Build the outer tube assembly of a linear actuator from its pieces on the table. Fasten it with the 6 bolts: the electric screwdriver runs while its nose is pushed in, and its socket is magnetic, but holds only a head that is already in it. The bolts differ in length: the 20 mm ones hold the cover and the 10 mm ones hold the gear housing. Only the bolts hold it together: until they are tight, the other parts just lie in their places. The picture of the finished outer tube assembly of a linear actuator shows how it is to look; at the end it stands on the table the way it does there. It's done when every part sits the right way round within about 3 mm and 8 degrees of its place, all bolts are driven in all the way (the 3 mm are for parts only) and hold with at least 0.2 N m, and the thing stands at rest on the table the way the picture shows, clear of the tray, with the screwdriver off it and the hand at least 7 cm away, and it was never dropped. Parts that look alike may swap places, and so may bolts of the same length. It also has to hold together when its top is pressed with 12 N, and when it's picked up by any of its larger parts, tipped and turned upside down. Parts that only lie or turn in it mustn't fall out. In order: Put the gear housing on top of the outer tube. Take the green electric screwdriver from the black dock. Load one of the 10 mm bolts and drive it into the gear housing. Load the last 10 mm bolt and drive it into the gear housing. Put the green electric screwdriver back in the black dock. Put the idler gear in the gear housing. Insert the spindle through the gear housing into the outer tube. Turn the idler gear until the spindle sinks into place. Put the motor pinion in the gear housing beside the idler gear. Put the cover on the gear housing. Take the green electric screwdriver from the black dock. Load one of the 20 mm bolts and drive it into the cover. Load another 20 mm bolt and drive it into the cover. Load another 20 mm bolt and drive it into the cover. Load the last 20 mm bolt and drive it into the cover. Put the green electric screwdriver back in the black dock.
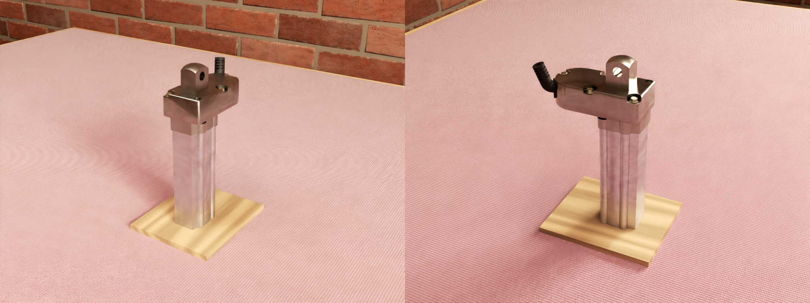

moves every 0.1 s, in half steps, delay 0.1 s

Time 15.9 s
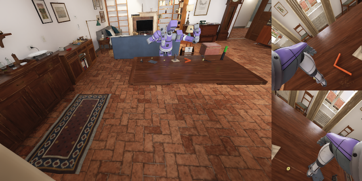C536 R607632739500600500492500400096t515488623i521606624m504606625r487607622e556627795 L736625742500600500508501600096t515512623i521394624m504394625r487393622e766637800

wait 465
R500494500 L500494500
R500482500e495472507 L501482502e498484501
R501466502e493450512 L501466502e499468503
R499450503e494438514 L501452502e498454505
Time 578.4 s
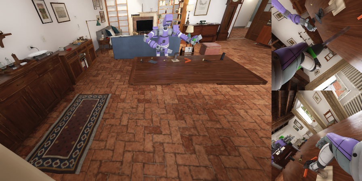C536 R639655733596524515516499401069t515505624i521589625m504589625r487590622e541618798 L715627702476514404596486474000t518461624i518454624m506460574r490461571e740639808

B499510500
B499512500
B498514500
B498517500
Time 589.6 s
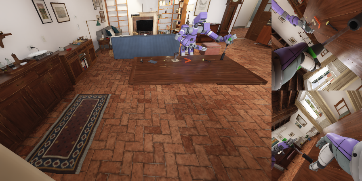C536 R781655736596524516517499401069t515505624i521589625m504589625r487590622e683618801 L857636706477515404596485475000t518461624i518454624m506460574r490461571e882643814

L498558501502500499500
L499562503
L498560501t503472487
L501560502
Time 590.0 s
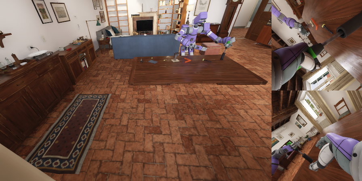C536 R782655736596524516517499401069t515505624i521589625m504589625r487590622e683618801 L857648706477515404595485474000t518461624i518454624m506460574r490461571e879648816

L501548502
L501536502t504472487
L500524500
L500518500
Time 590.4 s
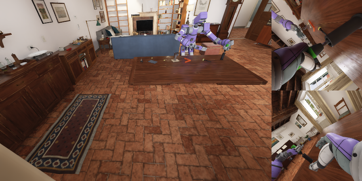C536 R782655736596524516517499401069t515505624i521589625m504589625r487590622e683618801 L857659706477515404595485474000t517461624i518454624m506460574r490461571e876651816

L500514500
hold
hold
L500498500
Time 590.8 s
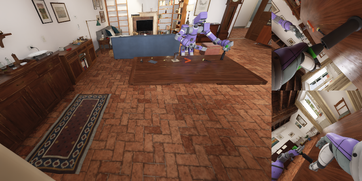C536 R782655736596524516517499401069t515505624i521589625m504589625r487590622e683618801 L857662706477515404595485474000t517461624i518454624m506460574r490461571e875652816

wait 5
L500502500e505496502
L500504500
L500504500
L500504500
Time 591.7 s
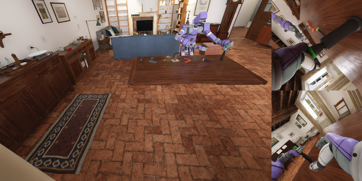C536 R782655736596524516517499401069t515505624i521589625m504589625r487590622e683618801 L857663706477516404595485474000t517461624i518454624m506460574r490461571e876652816

L500506500
L500506500i505525485
L500506500
L501506502
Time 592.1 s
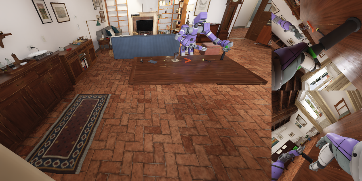C536 R782655736596524516517499401069t515505624i521589625m504589625r487590622e683618801 L857664706477516404595485474000t517461624i518454624m506460574r490461571e875652816

L501506502
L498506501
L498506501t505472487
L500506500
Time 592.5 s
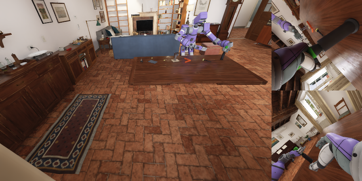C536 R782655736596524516517499401069t515505624i521589625m504589625r487590622e683618801 L857665706477515404595485474000t517461624i518454624m506460574r490461571e875653816

L500504500
Lt504472487
hold
hold
L500500500
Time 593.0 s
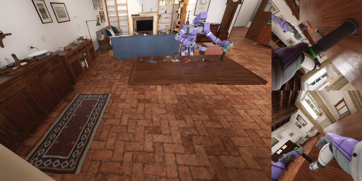C536 R781655736596524516517499401069t515505624i521589625m504589625r487590622e683618801 L857666706477516404595485474000t518461624i518454624m506460574r490461571e875653816

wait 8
Li505525486
Lt502481492i502512494m500500499
Lt500499500i499491502m500498515r500501506
Lt498527504i498462504m498474543r499491532
Lt498543502i501449501m498452548r495458550
Lt498544498i503454498m498443533r498436542
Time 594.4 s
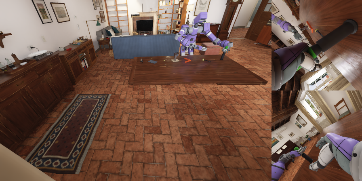C536 R782655736596524516517499401069t515505624i521589625m504589625r487590622e683618801 L857666706476516404595485474019t517474627i516431628m505450605r489460591e875653816

Lt500522497i502476496r499443518
Lt499518495i503489497m500481501
Lt499510497i502496499m500489500r500489498
Lt499506498
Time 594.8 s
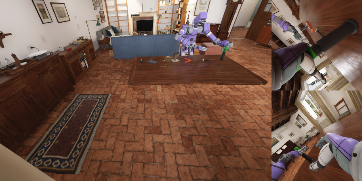C536 R781655736596524516517499401069t515505624i521589625m504589625r487590622e683618801 L857666706477516404595485474096t515510624i520395624m504400626r488396622e875653816

Lt500499500
Lt500498501r500499500
hold
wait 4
L502498508498500501500
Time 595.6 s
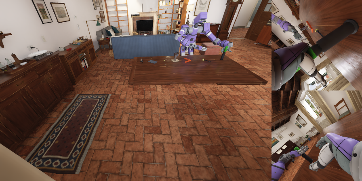C536 R781655736596524516517499401069t515505624i521589625m504589625r487590622e683618801 L857666706477516404595485474096t515512623i521394624m504394626r487393622e875653816

L505496524
L512494547
L518490569
L525486586
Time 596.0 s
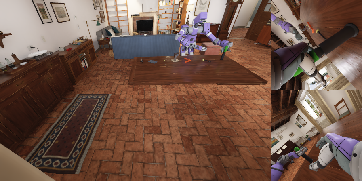C536 R781655736596524516517499401069t515505624i521589625m504589625r487590622e683618801 L858665711477516404596485475096t515512623i521394624m504394626r487393622e877654822

L524482593
L523474591e537492589
L520458577
L517446556
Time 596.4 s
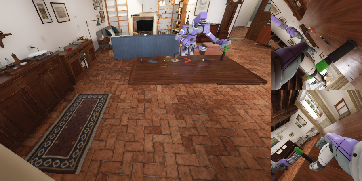C536 R781655736596524516517499401069t515505624i521589625m504589625r487590622e683618801 L863662730477516404596485475096t515512623i521394624m504394626r487393622e885655841

L508450530
L504462512
L502480504
hold
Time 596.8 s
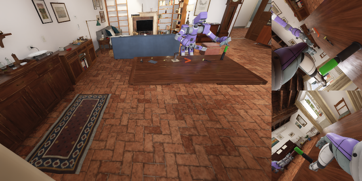C536 R781655736596524516517499401069t515505624i521589625m504589625r487590622e683618801 L865652739477516404596485475096t515512623i521394624m504394626r487393622e889651848

hold
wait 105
Rt500499500i500501500
Rt500496500i498505500m500489498r500493499
Rt500490500i496511500m500466481r501471490
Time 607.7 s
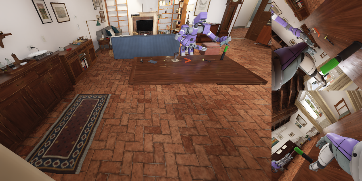C536 R781655736596524516517499401070t515504624i521589625m504588625r487590622e683618801 L865651739477515404596485475096t515512623i521394624m504394626r487393622e889651848

Rt500486499i495514499m501459462r502453467
Rt500487498i496511498m502469458r503460452
Rr502481459
Rr501496477
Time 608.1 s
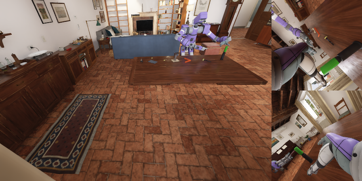C536 R781655736596524516517499401070t515490623i516604624m506545585r489541582e683618801 L865651739477515404596485475096t515512623i521394624m504394626r487393622e889651848

Rt500499500m500499494r500500492
Rm500500495r500500496
hold
hold
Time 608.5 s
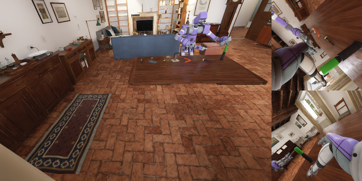C536 R781655736596524516517499401072t515488623i515606624m506543575r490540567e683618801 L865651739477515404596485475096t515512623i521394624m504394626r487393622e889651848

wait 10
R501500497498502501500t500509502i500490502
R500498491494504505500t500515501i500484501
R499496485490508512500t501515499i500484497
R499492476484512517500t500511495i500488491
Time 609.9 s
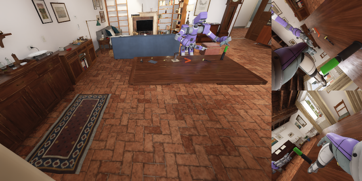C536 R781655735595527513515497401054t515499625i515592625m506543575r490540566e683619801 L865651739477515404596485475096t515512623i521394624m504394626r487393622e889651848

R498490470479514521500t500509489i500489483
R493492468479516526500t501511484i501489486
R487492469480518528500t501510487i501490492
R479492470484518530500t501512492i501491498
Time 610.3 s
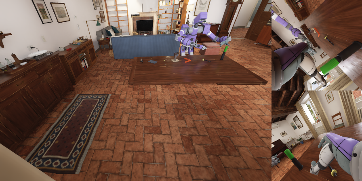C536 R780654728590544498506484401032t516513611i516577608m506543575r490540566e683621802 L865651739477515404596485475096t515512623i521394624m504394626r487393622e889651848

R472492471485516532500t501509498i501495500
R468492476487514533500t500503499i501495499m500500499r500500499
R459494480490514534500t500508498i502489496m500500497r500500497
R453494485494512537500t501515495i503483492
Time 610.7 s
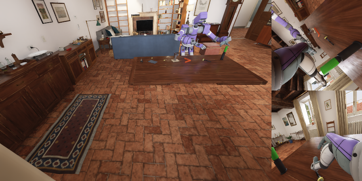C536 R774653721576562483499474403019t517522606i517569607m506543574r490540566e682620803 L865651739477515404596485475096t515512623i521394624m504394626r487393622e889651848

R448496490496510538500t502517494i503485493m500500497r500500497
R439498494499508538500t500496502i498509504m500500502r500500502
R432502502501508538500e485436510
R428502509503506538500
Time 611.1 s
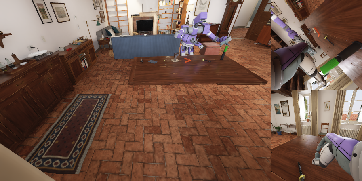C536 R761653719555580476500471404005t518532604i519561605m506543572r490540564e679610803 L865651739477515404596485475096t515512623i521394624m504394626r487393622e889651848

R427502516508502539500
R423504520511500537500
R420506528515498535500
R417506534518496536500
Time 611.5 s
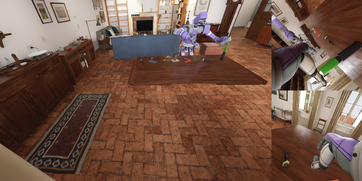C536 R744655723531593480505477403017t517525607i517569608m506543574r490540566e676597807 L865651739477515404596485475096t515512623i521394624m504394626r487393622e889651848

R418504541518496536500
R419504544520494531500
R427504543520492526500e477486534
R446504536515494522500
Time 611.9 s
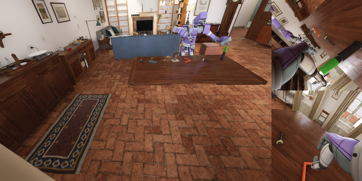C536 R725656732509599493513492401017t517524607i517569608m506543574r490540566e671589814 L865651739477515404596485475096t515512623i521394624m504394626r487393622e889651848

R467502523509496513500
R485502510505498506500
hold
R500500500
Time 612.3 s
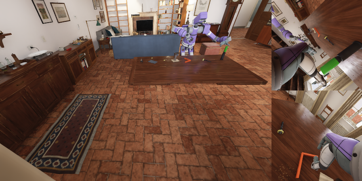C536 R718657737500600499516499401017t517525607i517569608m506543574r490540566e668588818 L865651739477515404596485475096t515512623i521394624m504394626r487393622e889651848

hold
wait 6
B500498500
B500495500
B500491500
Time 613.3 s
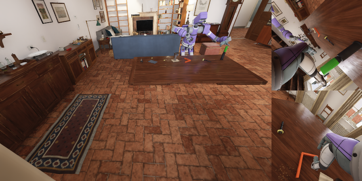C536 R718657737500600499516499401017t517525607i517569608m506543574r490540566e668588818 L865651739477515404596485475096t515512623i521394624m504394626r487393622e889651848

B500488500
B500485500
B499482500
B499479500
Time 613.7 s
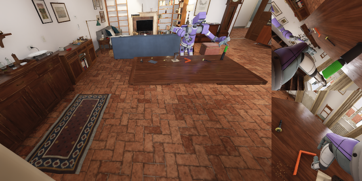C536 R714657737500600499516499401017t517525607i517569608m506543574r490540566e663588818 L860651739477515404596485475096t515512623i521394624m504394626r487393622e884651849

B499476500
B500474500
B500472500
B499470500
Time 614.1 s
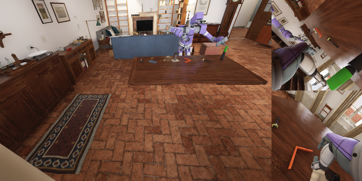C536 R702657738500600499516499401017t517525607i517569608m506543574r490540566e654588819 L849651740477515404596485475096t515512623i521394624m504394626r487393622e874651850

B499467500
B499465500
B500465500
B499463500
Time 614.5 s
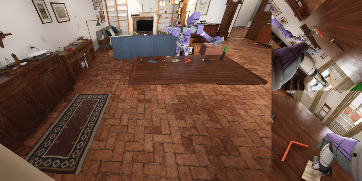C536 R688657740500600499516499401017t517525607i517569608m506543574r490540566e640588821 L834651742477515404596485475096t515512623i521394624m504394626r487393622e861651851

B499461500
B499461500
B499461500
B499461500
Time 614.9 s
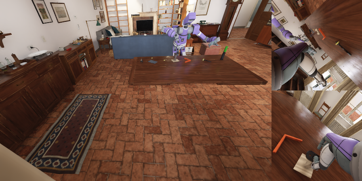C536 R671657741500600499516499401017t517525607i517569608m506543574r490540566e624588822 L818651743477515404596485475096t515512623i521394624m504394626r487393622e844651853

B500460500
B500459500
B499460500
B499460500
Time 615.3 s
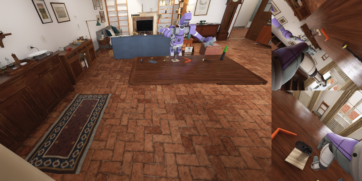C536 R654657743500600499516499401017t517525607i517569608m506543574r490540566e607588824 L801651745477515404596485475096t515512623i521394624m504394626r487393622e828651854

B499463500
B499464500
B499465500
B500467500
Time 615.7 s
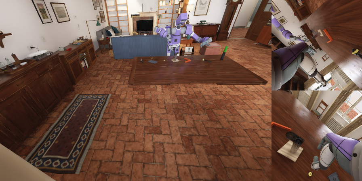C536 R638657744500600499516499401017t517525607i517569608m506543574r490540566e590588825 L785651747477515404596485475096t515512623i521394624m504394626r487393622e811651856

B500469500
B499471500
B499472501
B499475501
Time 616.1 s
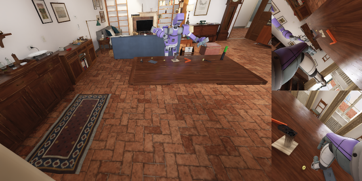C536 R625657746500600499516499401017t517525607i517569608m506543574r490540566e577588827 L772651748477515404596485475096t515512623i521394624m504394626r487393622e798651857

B500478500
B500481499
B500483500
B499486500
